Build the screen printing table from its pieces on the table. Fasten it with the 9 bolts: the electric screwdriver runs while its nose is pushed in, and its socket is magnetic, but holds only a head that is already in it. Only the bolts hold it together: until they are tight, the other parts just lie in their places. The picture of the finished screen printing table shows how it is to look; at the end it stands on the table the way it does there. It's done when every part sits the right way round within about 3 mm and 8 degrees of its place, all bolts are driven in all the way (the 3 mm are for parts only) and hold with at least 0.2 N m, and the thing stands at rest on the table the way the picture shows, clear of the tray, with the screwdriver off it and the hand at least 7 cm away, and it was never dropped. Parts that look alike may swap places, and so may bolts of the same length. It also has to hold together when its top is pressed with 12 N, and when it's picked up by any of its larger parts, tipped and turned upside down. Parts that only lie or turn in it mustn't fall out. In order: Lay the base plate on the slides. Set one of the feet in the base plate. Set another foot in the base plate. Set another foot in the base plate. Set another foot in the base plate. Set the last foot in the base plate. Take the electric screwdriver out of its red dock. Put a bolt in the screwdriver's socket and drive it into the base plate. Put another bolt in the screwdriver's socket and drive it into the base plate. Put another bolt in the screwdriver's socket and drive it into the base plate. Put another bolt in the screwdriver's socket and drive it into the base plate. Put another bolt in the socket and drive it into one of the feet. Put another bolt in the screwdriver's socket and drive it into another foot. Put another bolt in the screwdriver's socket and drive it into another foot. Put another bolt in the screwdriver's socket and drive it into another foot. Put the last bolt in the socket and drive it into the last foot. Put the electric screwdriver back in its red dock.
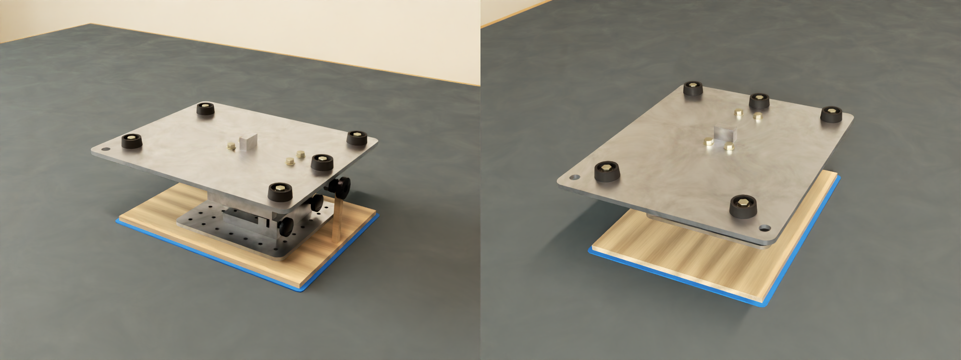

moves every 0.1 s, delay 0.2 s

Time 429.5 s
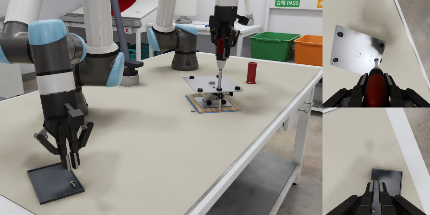C520 R449597412513597481419499441010 L552561538498600501547502412038

R502511498500506500500
R502513497500507500500
R502515496499508500500
R502515496499507500500
R501512497500504500500
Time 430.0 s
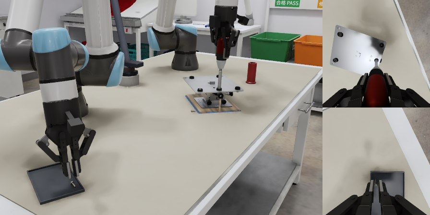C520 R450603410511597479413499450010 L552561538498600501547502412038

R500508498500502500500
R500505499
R501503500
R501503500
hold
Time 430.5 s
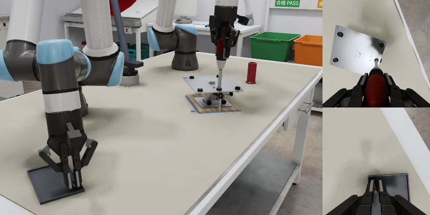C520 R450607409510597478411499454009 L552561538498600501547502412038

hold
R501501501
hold
hold
hold
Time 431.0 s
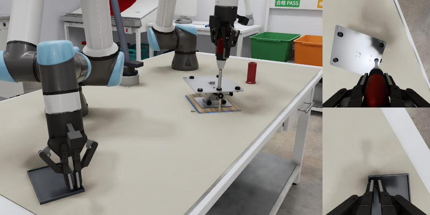C520 R450607409510597478411499454009 L552561538498600501547502412038

hold
hold
hold
hold
hold
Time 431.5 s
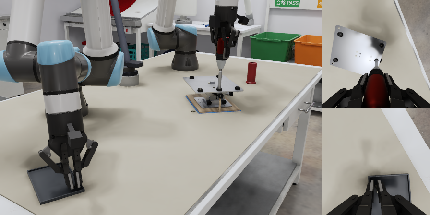C520 R450607410510597478411499454009 L552561538498600501547502412038

hold
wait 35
R500501500500500500490
hold
hold
hold
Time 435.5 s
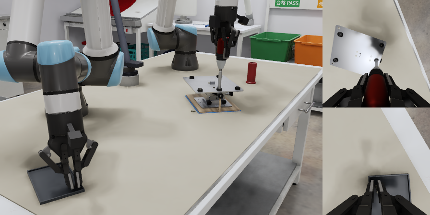C520 R450607409510597478411499454003 L552561538498600501547502412038

hold
hold
hold
hold
hold
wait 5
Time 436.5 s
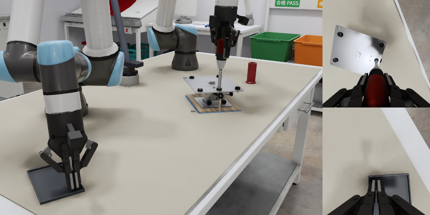C520 R450607410510597478411499454003 L552561538498600501547502412038

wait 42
R500500500
R500498500 L500502500
R500494500 L499499501
R501489502501500500500 L500494501
R502485505502501499500 L500489500
R506483511504502499500 L497481498
R512482518507503499500 L492478495
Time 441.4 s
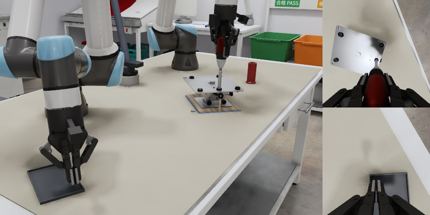C520 R451603411510597479411500455003 L552558538499600501547502412038

R519485528511504499500 L483481490
R525489537515505498500 L476485485
R528492543517506498500 L468490480
R529493545519507498500 L461494475
R529495546520507499500 L457499473
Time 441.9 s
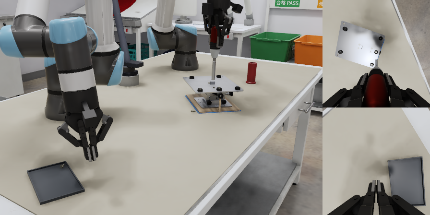C520 R462596427512599498407511464003 L542549531499600501547501412038

R529496547520507499500 L458501473
R529496547519507500500 L463503476
R530496547519507500500 L469503480
R530497546520507501500 L478503486
R530497547520507501500 L485502491
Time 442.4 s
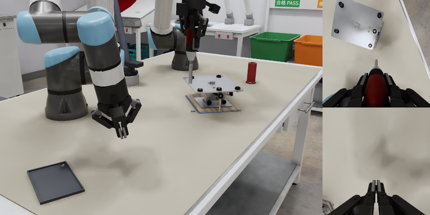C520 R477594452514595529404520482003 L521550518499600502547502412038

R529497547520506502500 L493501496
R530496547520506502500
R530497547520506503500
R530497547519506503500
R529498547519505504500 L500498500
